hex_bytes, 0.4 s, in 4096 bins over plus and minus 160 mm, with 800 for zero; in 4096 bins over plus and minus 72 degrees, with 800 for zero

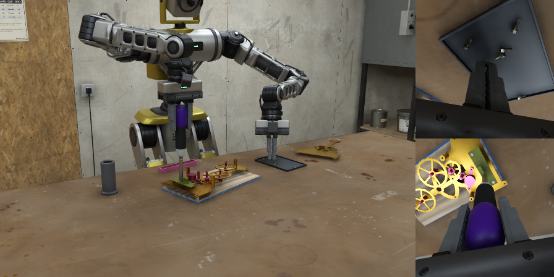R -75 261 1135, -1 100 1, -88 0 -47, 34. L 212 426 1382, -2 96 -29, 100 0 -8, 2. Base. Camera 450, 0 25 97, 100 1 0

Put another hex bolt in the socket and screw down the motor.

80C80580C800800800FFF80D80C84E800800800F49800800800
